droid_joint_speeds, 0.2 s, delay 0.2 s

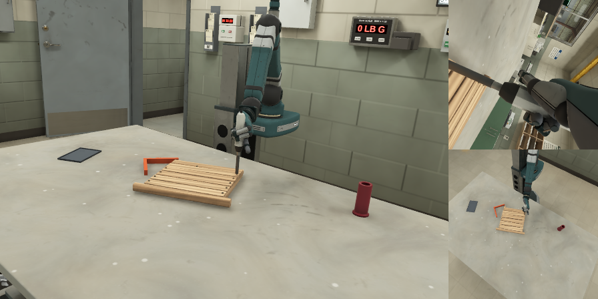R joints 69 26 124 -48 -73, 250 -584 157, -28 -90 -34, 94 -33 10, 0, tips 65 96 79, 21 32 68, 4 34 59. Torso joints 508. Base. Camera 977 -1580 501, -57 77 -29, 79 60 6

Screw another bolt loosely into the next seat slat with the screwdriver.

[0.00, 0.00, 0.00, 0.00, 0.00, 1.00, 0.000, 0.000, 0.000, 0.000, 0.000, 0.000, 0.000, 0.000, 0.000, 0.000, 0.000, 0.000, 0.00]
